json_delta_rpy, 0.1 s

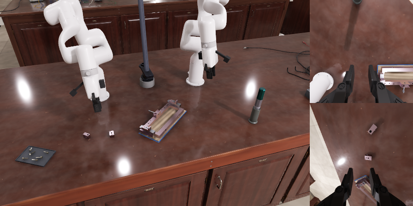R 414 -349 179, 34 5 -94, -94 10 -33, 36. L 355 267 228, 17 13 -98, 65 -76 1, 30. Camera 1365 -339 839, -78 23 -58, 28 96 0

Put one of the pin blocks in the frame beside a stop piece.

{"right": {"position": {"x": 0.7, "y": 4.1, "z": -4.3}, "rotation": {"roll": 2.7, "pitch": 0.1, "yaw": -5.3}}, "left": {"position": {"x": 6.0, "y": 20.1, "z": 11.4}, "rotation": {"roll": -1.3, "pitch": 1.4, "yaw": 0.0}}}
